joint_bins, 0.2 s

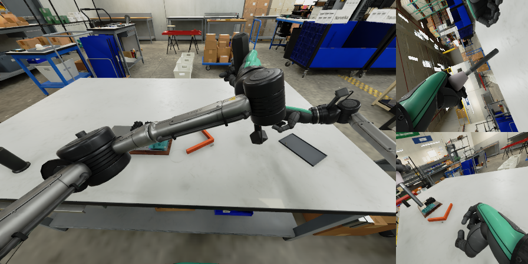R joints 58 52 -33 69 122 -75 -9, 584 -253 103, -35 78 -53, 91 42 2, 6, tips 17 32 106, 18 62 108, 6 43 74, -10 40 66, -21 39 59. L joints 85 4 -68 104 -9 -94 -8, 591 -68 286, 79 56 -26, -60 79 -14, 0, tips 15 -62 116, 21 -47 118, 3 -29 113, -9 -36 73, -23 -36 70. Torso joints 151. Base. Head 2 29. Camera 200 2 434, 73 2 -69, 3 -100 -1

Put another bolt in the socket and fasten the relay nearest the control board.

133 135 125 132 113 127 118 15 128 128 128 128 128 128 128 128 128 128 128 128 128 128 128 133 119 125 117 119 105 141 1 128 128 128 128 128 128 128 128 128 128 128 128 128 128 128 127 128 128 128 128 128
